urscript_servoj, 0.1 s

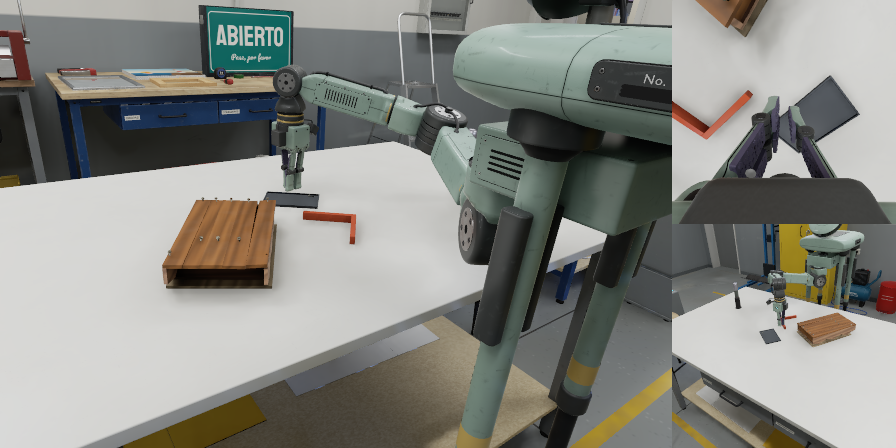R joints 34 101 -81 77 99 -102 -56, 809 53 79, -1 -1 -100, 98 19 -1, 11. Torso joints 513. Base. Camera -174 598 460, 75 -53 -40, -56 -83 5
servoj([0.5952, 1.7711, -1.4095, 1.3482, 1.7313, -1.7804, -0.9807])
rq_move(232)
set_torso([0.513])
set_base([0.000, 0.000, 0.0000])

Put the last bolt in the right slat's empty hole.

servoj([0.5997, 1.7611, -1.4205, 1.2937, 1.7143, -1.7762, -0.8865])
set_base([0.000, 0.000, 0.0001])
